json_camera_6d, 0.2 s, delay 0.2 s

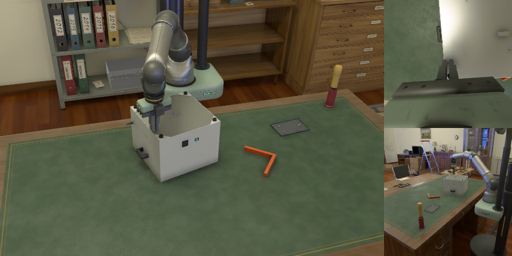R -133 -4 1500, -5 78 62, 85 -30 44, 5. Base. Camera 1065, 2 -82 -57
{"arm": {"position": [-0.133, -0.004, 1.500], "rotation": [-0.533, -0.545, 0.648, 0.845, -0.298, 0.444], "gripper": 0.005}, "base": [0.000, 0.000, 0.000]}

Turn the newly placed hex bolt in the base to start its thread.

{"arm": {"position": [-0.134, -0.004, 1.501], "rotation": [-0.860, -0.303, 0.409, 0.509, -0.488, 0.709], "gripper": 0.006}, "base": [0.000, 0.000, 0.000]}
